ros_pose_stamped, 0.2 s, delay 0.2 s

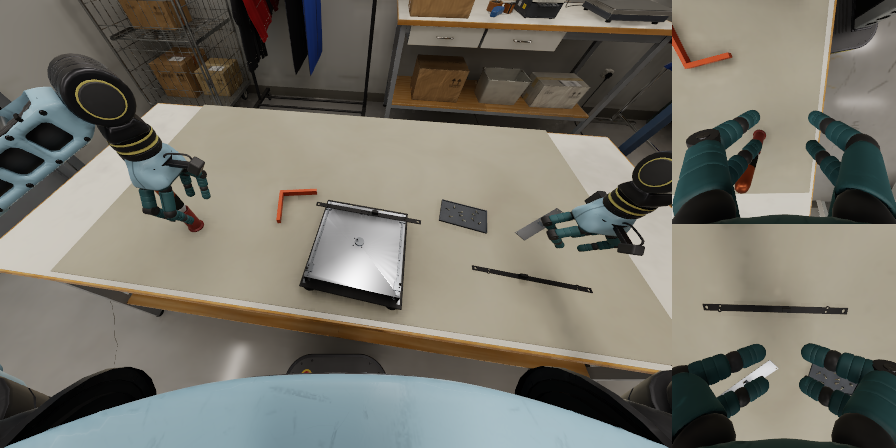R 389 -535 145, 0 0 -100, 19 98 0, 30, tips 19 -23 109, 19 23 109, -19 23 109, -19 -23 109. L 422 300 251, 0 1 -100, -98 18 0, 50, tips 19 33 131, 19 -33 131, -19 -33 131, -19 33 131. Base. Head 0 55. Camera 125 -5 607, 57 0 -82, 0 -100 0
right_pose: {position: {x: 0.3889, y: -0.5355, z: 0.1454}, orientation: {x: 0.093, y: 0.996, z: -0.001, w: 0.002}}
right_gripper: {position: 0.0298}
right_thumb: {thumb_x: 0.0186, thumb_y: -0.0232, thumb_z: 0.1090}
right_index: {index_x: 0.0186, index_y: 0.0228, index_z: 0.1092}
right_middle: {middle_x: -0.0186, middle_y: 0.0226, middle_z: 0.1091}
right_ring: {ring_x: -0.0186, ring_y: -0.0227, ring_z: 0.1090}
left_pose: {position: {x: 0.4220, y: 0.3000, z: 0.2515}, orientation: {x: -0.642, y: 0.767, z: 0.004, w: 0.003}}
left_gripper: {position: 0.0498}
left_thumb: {thumb_x: 0.0185, thumb_y: 0.0330, thumb_z: 0.1312}
left_index: {index_x: 0.0186, index_y: -0.0330, index_z: 0.1314}
left_middle: {middle_x: -0.0186, middle_y: -0.0333, middle_z: 0.1312}
left_ring: {ring_x: -0.0186, ring_y: 0.0333, ring_z: 0.1308}
base: {forward: 0.0000, left: 0.0000, turn_left: 0.000}
head: {pan: -0.001, tilt: 0.961}

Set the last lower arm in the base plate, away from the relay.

right_pose: {position: {x: 0.3889, y: -0.5337, z: 0.1467}, orientation: {x: 0.094, y: 0.996, z: -0.002, w: 0.002}}
right_gripper: {position: 0.0300}
right_thumb: {thumb_x: 0.0186, thumb_y: -0.0232, thumb_z: 0.1093}
right_index: {index_x: 0.0186, index_y: 0.0230, index_z: 0.1094}
right_middle: {middle_x: -0.0186, middle_y: 0.0227, middle_z: 0.1093}
right_ring: {ring_x: -0.0186, ring_y: -0.0232, ring_z: 0.1093}
left_pose: {position: {x: 0.4219, y: 0.3021, z: 0.2509}, orientation: {x: -0.642, y: 0.767, z: 0.002, w: 0.002}}
left_gripper: {position: 0.0502}
left_thumb: {thumb_x: 0.0183, thumb_y: 0.0334, thumb_z: 0.1310}
left_index: {index_x: 0.0186, index_y: -0.0332, index_z: 0.1314}
left_middle: {middle_x: -0.0186, middle_y: -0.0335, middle_z: 0.1314}
left_ring: {ring_x: -0.0186, ring_y: 0.0331, ring_z: 0.1312}
base: {forward: -0.0024, left: -0.0216, turn_left: 0.001}
